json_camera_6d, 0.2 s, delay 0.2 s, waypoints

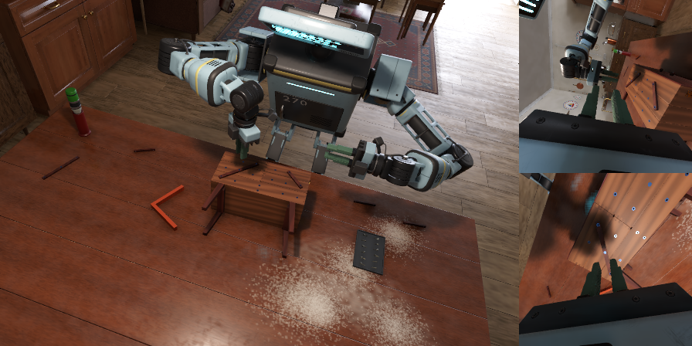R -56 -65 1134, -10 68 73, 50 67 -55, 18. L 210 -64 1087, -95 -28 15, -9 69 72, 24. Base. Camera 1019, 9 -68 -73
{"right": {"position": [-0.056, -0.065, 1.134], "rotation": [0.862, -0.303, 0.407, 0.497, 0.668, -0.554], "gripper": 0.018}, "left": {"position": [0.210, -0.064, 1.087], "rotation": [0.303, -0.672, 0.675, -0.090, 0.685, 0.723], "gripper": 0.024}, "base": [0.000, 0.000, 0.000]}

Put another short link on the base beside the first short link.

{"right": {"position": [-0.056, -0.065, 1.134], "rotation": [0.860, -0.308, 0.407, 0.500, 0.665, -0.554], "gripper": 0.018}, "left": {"position": [0.209, -0.064, 1.087], "rotation": [0.303, -0.678, 0.670, -0.087, 0.680, 0.728], "gripper": 0.024}, "base": [0.000, -0.018, 0.000]}
